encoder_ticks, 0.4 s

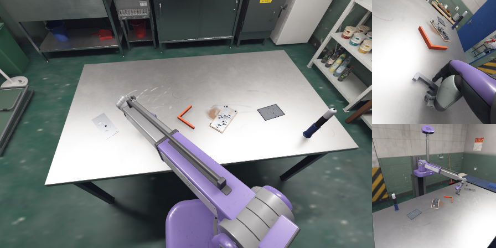R joints -35 74 288 -26 -101 137, 656 309 18, 0 0 -100, -20 -98 0, 19, tips 15 21 122, 15 74 123, 6 37 87, -9 31 78, -18 33 70. Torso joints 685. Base. Head -6 55. Camera 28 165 894, 57 -6 -82, -10 -99 0
1654,2895,288,1751,901,3606,19,15,21,122,15,74,123,6,37,87,-9,31,78,-18,33,70,685,0,0,2048,1981,2674

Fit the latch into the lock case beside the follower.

1654,2893,289,1751,903,3607,15,15,25,122,15,72,123,6,36,87,-9,31,78,-18,32,70,685,0,0,2048,1981,2674
